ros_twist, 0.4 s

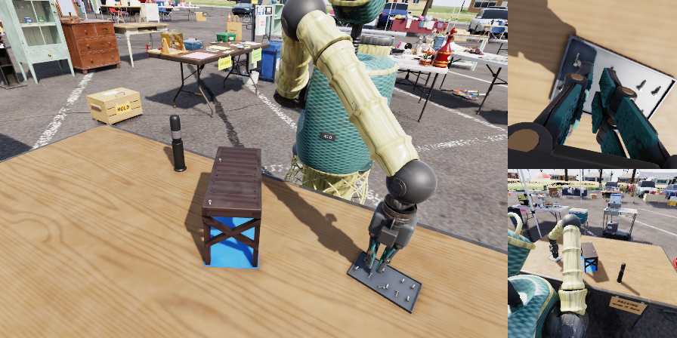R 699 252 45, -3 0 -100, 16 99 0, 11. Base. Camera 1244 162 564, -77 -36 -53, -45 89 5

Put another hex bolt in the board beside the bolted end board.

twist: {linear: {x: -0.002, y: 0.001, z: -0.047}, angular: {x: 0.00, y: 0.00, z: 0.00}}
gripper: {position: 0.011}
cmd_vel: {linear: {x: 0.000, y: 0.000}, angular: {z: 0.000}}
